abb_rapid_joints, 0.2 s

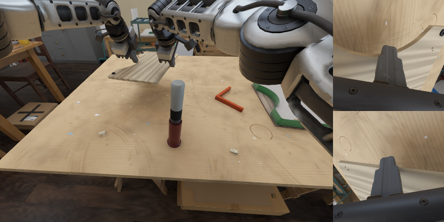R joints 107 -15 -116 30 -83 73 150, 659 19 164, 51 -14 -85, -82 22 -53, 0. L joints 113 20 -124 50 -61 54 99, 697 187 162, 51 -14 -85, 82 -22 53, 0. Torso joints 257. Base. Head 4 42. Camera 124 6 377, 74 5 -67, 7 -100 0
T_ROB_R: MoveAbsJ [107.4,-14.8,-116.0,29.8,-82.9,72.8,150.1], vmax, fine, tool0;
T_ROB_R: g_MoveTo 0.0;
T_ROB_L: MoveAbsJ [112.7,19.8,-124.0,49.5,-61.5,54.3,98.7], vmax, fine, tool0;
T_ROB_L: g_MoveTo 0.0;
Set_torso [257.1];
Set_base [0.0,0.0,0.0];
Set_head [4.0,42.0];

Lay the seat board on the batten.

T_ROB_R: MoveAbsJ [108.2,-15.8,-117.7,29.4,-79.4,71.1,149.4], vmax, fine, tool0;
T_ROB_L: MoveAbsJ [113.5,19.1,-124.8,49.7,-58.1,53.8,97.7], vmax, fine, tool0;
Set_torso [285.4];
Set_head [3.8,42.0];
